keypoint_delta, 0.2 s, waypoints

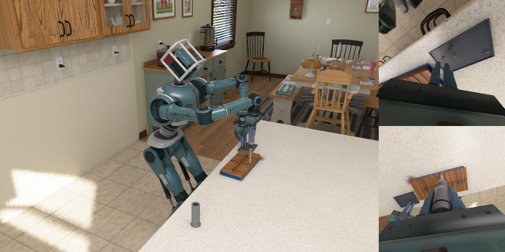R 349 746 1641, 0 100 0, -54 0 -84, 33. L 355 934 1908, 5 98 -18, 95 0 30, 9. Base. Camera 985, 0 39 92, 100 0 0

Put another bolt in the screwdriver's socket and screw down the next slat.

R500499500481500473517500528 L500507501505500501496500499 B500500500
